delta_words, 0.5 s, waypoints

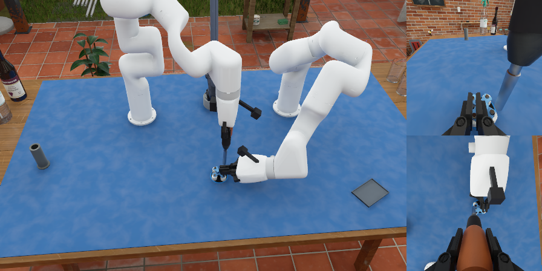R 81 815 842, 3 100 -2, -22 -1 -98, 38. L 85 982 799, -93 31 21, 22 0 98, 5. Camera 1045, 0 71 70, 100 0 0

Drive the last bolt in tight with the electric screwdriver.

R left 1 down 12 near 9 tipaway 0 close 10 L left 5 down 4 away 4 tipaway 0 open 2
